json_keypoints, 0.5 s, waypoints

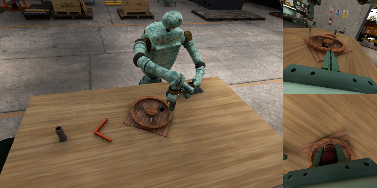R 672 -332 940, 9 5 -99, 51 -86 0, 35. L 503 -112 842, 7 -99 -9, -100 -7 0, 2. Base. Camera 1127 -873 1631, -62 41 -66, 50 86 6
{"right": {"points": [660.8, -338.2, 1059.6, 657.7, -308.5, 940.3, 685.4, -355.6, 940.3]}, "left": {"points": [495.2, 7.0, 852.6, 492.3, -113.0, 841.9, 513.9, -111.5, 842.0]}, "base": [0.0, 0.0, 0.000]}

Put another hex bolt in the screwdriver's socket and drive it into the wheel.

{"right": {"points": [660.5, -338.4, 1068.5, 659.2, -312.9, 949.1, 682.7, -350.9, 949.1]}, "left": {"points": [494.8, 7.1, 852.8, 492.7, -112.8, 842.2, 512.7, -111.5, 842.3]}, "base": [0.0, 0.3, 0.000]}
